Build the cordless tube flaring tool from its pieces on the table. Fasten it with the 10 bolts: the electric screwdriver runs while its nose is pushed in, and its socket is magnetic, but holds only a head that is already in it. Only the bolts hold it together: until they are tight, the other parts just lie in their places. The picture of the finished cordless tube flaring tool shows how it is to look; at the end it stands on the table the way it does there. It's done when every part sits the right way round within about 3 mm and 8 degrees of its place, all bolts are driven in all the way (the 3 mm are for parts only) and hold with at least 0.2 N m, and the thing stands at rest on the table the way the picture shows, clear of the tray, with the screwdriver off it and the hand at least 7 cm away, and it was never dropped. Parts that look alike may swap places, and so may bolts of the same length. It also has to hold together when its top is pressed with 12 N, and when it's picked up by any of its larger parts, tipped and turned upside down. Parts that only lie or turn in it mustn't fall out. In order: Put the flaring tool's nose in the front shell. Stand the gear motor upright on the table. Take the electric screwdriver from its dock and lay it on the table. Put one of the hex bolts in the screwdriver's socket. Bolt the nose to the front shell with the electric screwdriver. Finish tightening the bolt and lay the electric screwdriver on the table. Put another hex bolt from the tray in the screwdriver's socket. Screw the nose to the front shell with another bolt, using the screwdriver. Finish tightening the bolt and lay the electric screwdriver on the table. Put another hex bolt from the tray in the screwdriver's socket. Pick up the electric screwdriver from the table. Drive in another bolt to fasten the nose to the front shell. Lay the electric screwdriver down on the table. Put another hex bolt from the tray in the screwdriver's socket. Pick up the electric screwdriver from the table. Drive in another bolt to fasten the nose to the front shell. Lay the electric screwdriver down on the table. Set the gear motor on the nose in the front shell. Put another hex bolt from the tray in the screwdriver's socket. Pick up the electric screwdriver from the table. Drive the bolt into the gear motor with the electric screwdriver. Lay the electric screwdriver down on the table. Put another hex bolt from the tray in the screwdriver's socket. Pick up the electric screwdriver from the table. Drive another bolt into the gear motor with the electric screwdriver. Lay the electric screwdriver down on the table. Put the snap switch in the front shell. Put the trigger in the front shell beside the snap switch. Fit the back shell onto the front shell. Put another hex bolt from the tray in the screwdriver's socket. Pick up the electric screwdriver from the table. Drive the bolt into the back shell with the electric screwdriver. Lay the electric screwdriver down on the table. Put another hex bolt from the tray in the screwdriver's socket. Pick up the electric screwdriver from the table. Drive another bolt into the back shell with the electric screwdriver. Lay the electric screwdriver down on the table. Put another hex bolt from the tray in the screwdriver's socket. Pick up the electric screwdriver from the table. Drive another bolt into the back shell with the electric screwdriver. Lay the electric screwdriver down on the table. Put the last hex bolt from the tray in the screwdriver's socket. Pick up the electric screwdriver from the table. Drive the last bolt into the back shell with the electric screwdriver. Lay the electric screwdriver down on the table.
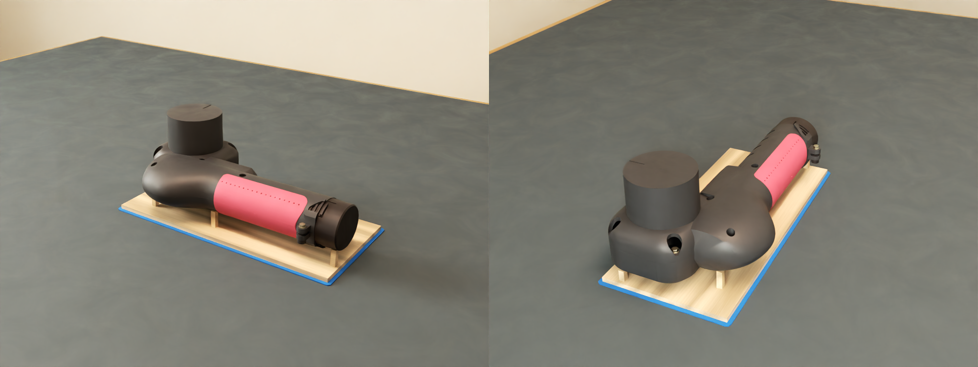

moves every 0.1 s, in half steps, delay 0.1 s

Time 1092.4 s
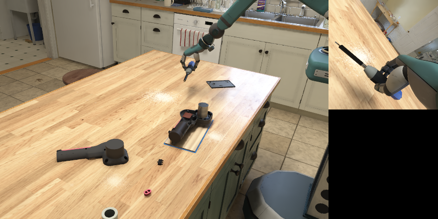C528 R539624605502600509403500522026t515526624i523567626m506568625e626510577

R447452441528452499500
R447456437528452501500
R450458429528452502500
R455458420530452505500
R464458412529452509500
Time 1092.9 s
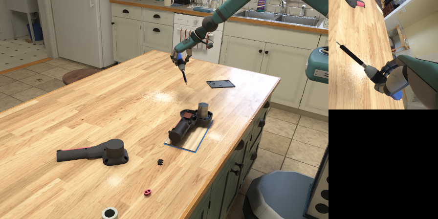C528 R524612588491593535403500475026t515526624i523567626m506568625e624507566

R472460405529454513500
R481460402529456515500
R487458402529456517500
R495458403530458521500
R507462400528460523500
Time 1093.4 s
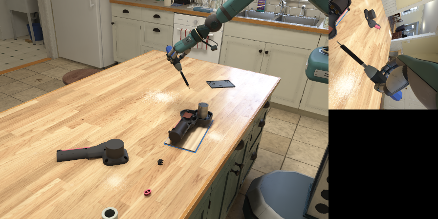C528 R518601565462578550421500439026t516526624i523567626m506567625e627502555

R519466401528462527500
R527466402527464531500
R539470405527466533500
R550472408527468535500
R558478415527470539500
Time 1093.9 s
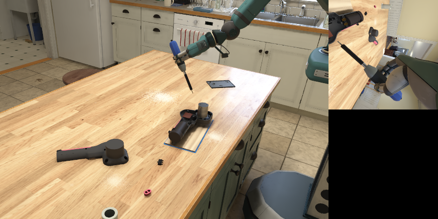C528 R524592540428550549444500417026t516526624i523567626m506567625e634495546

R563484421525472540500
R569494426522476544500
R575502428522478546500t501529489
R566526440519482540500
R544556456513488531500
